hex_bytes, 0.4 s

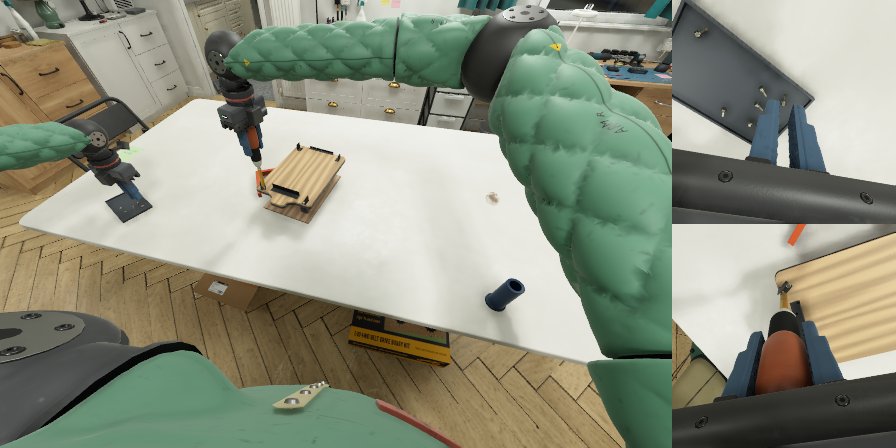R -221 367 581, -1 100 -1, 48 1 88, 34. L -657 550 588, 0 100 0, 97 0 -24, 11. Camera 602, 0 76 65, 100 -1 0

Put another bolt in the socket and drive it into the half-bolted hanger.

7F980A830800800800FFF800800800800800800E76
